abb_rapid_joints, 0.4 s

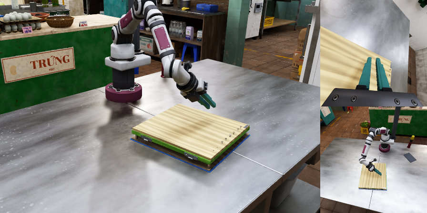R joints 20 54 79 27 82 -11, 485 13 106, 11 73 -68, 84 29 45, 12. Camera 1113 -875 559, -65 65 -40, 70 71 2
MoveAbsJ [19.7,54.5,78.7,27.3,81.8,-10.9], vmax, fine, tool0;
g_MoveTo 12.1;

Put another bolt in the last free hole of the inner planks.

MoveAbsJ [11.7,46.4,88.6,18.6,77.5,-27.1], vmax, fine, tool0;
